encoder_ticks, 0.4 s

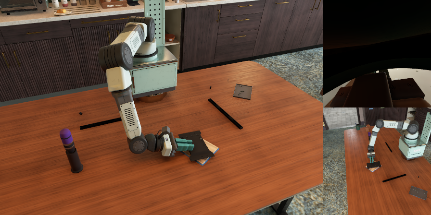R joints 32 82 16 84 61 66 21, 496 13 802, 16 95 -26, -98 17 1, 14. Camera 1099 -329 1505, -76 28 -59, 35 94 -1
2411,2984,2233,3003,2744,2799,2287,14

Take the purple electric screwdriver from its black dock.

2413,2972,2233,3014,2745,2799,2288,14
